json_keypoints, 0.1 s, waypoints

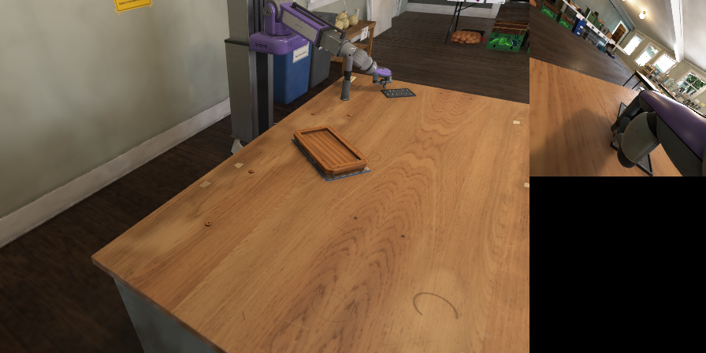R 709 -21 19, 20 18 -96, 72 64 27, 0, tips 21 44 80, 18 50 119, 6 37 86, -9 31 78, -20 32 71. Base. Camera 1206 -1809 698, -47 67 -58, 82 57 -2
{"arm": {"points": [684.0, -43.2, 134.6, 701.4, -27.6, 16.4, 715.7, -14.8, 21.9], "thumb": [21.1, 44.1, 80.4], "index": [17.7, 49.8, 119.3], "middle": [6.0, 36.6, 85.8], "ring": [-9.0, 31.1, 77.7], "little": [-19.8, 32.0, 70.7]}, "base": [0.0, 0.0, 0.000]}

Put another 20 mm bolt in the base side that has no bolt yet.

{"arm": {"points": [683.3, -42.9, 151.7, 700.7, -27.4, 33.6, 715.1, -14.6, 39.1], "thumb": [20.8, 45.1, 80.3], "index": [17.8, 50.2, 119.1], "middle": [5.9, 35.8, 85.9], "ring": [-9.0, 31.1, 77.5], "little": [-19.0, 32.1, 71.2]}, "base": [-0.1, 0.9, 0.000]}
